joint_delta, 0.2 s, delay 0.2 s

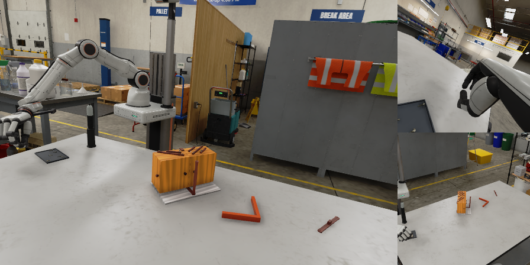R joints 13 58 84 -63 -68 70, 792 71 78, 27 49 -83, 65 53 53, 0, tips 24 53 154, 26 81 157, 9 62 105, -14 57 94, -30 55 85. Torso joints 534. Base. Camera 1133 1188 503, -81 -51 -30, -55 83 10

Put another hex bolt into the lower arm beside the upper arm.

R510540405314405628500t500500500i499500500m500500500r500500500l500500500 B500500500
